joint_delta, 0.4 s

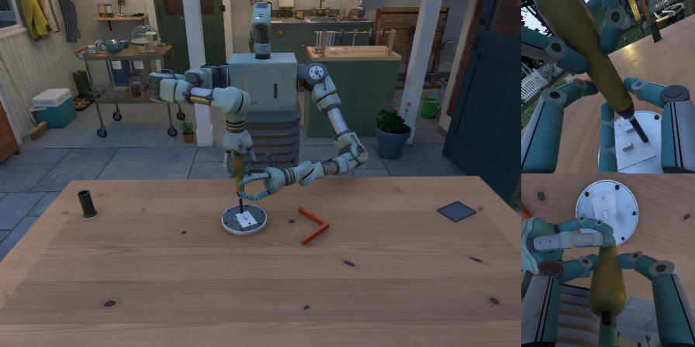R joints 103 22 -97 89 -111 107 -43, 518 -84 956, -3 1 -100, -25 -97 0, 22, tips 0 -20 145, 17 9 145, -16 9 146. L joints 38 26 -55 99 -82 22 -151, 527 -76 897, 35 -94 0, -94 -35 0, 32, tips 0 30 147, 17 -11 146, -18 -11 146. Torso joints 301. Base. Camera 1532 -4 1545, -86 -1 -51, 0 100 -1

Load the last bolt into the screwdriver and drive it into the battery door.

R498500498499499499499485t503529483i468478474m527482480 L500500500500500500500471t500465481i470521477m531522477 B500500500
